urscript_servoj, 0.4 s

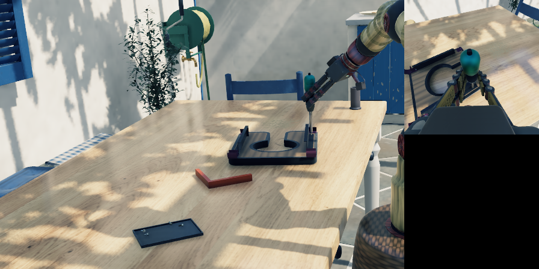R joints 72 -16 86 39 50 49 -78, 403 -613 159, 70 -25 -67, -35 -94 -1, 30. Torso joints 22. Base. Camera 21 1320 591, 36 -89 -26, -93 -36 -8
servoj([1.2525, -0.2746, 1.5028, 0.6756, 0.8775, 0.8580, -1.3683])
rq_move(198)
set_torso([0.022])
set_base([0.000, 0.000, 0.0000])

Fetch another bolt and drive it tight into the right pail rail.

servoj([1.2556, -0.2744, 1.5030, 0.6757, 0.8785, 0.8602, -1.3705])
rq_move(255)
